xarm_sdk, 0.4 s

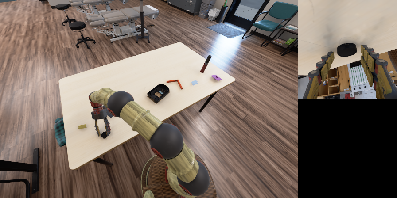R 368 487 28, -70 -5 -71, -6 -99 13, 62. Base. Camera 50 189 845, 58 -8 -81, -13 -99 1
arm.set_servo_cartesian([367.8, 487.1, 28.1, 169.7, 43.5, -10.5])
arm.set_gripper_position(399)
base.move(0.0, 0.0, 0.0)

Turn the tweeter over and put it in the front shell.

arm.set_servo_cartesian([367.5, 487.5, 28.3, 169.7, 43.5, -10.5])
arm.set_gripper_position(263)
